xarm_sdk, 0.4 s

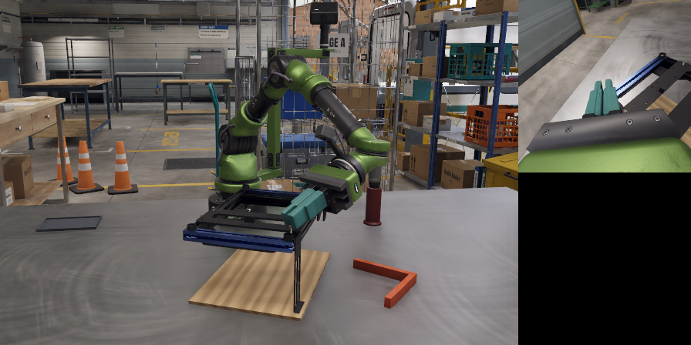R 441 -399 179, -21 -90 -39, -97 22 0, 6. Camera 859 -1052 431, -58 78 -22, 80 60 0
arm.set_servo_cartesian([441.2, -399.3, 178.5, -179.8, -67.1, -103.1])
arm.set_gripper_position(54)

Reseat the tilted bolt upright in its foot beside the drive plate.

arm.set_servo_cartesian([436.7, -397.5, 172.8, -179.8, -67.1, -103.2])
arm.set_gripper_position(3)
